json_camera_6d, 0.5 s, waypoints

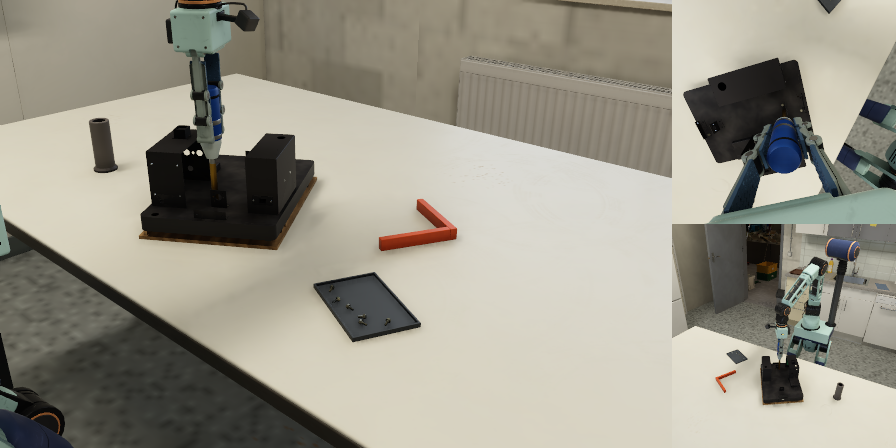R -199 -157 1133, 1 90 43, -18 42 -89, 36. Base. Camera 514, 0 -91 -42
{"arm": {"position": [-0.199, -0.157, 1.133], "rotation": [0.984, 0.071, -0.166, -0.180, 0.420, -0.890], "gripper": 0.036}, "base": [0.000, 0.000, 0.000]}

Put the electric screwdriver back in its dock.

{"arm": {"position": [-0.200, -0.164, 1.130], "rotation": [0.983, 0.072, -0.166, -0.181, 0.418, -0.890], "gripper": 0.000}, "base": [0.000, 0.000, 0.000]}
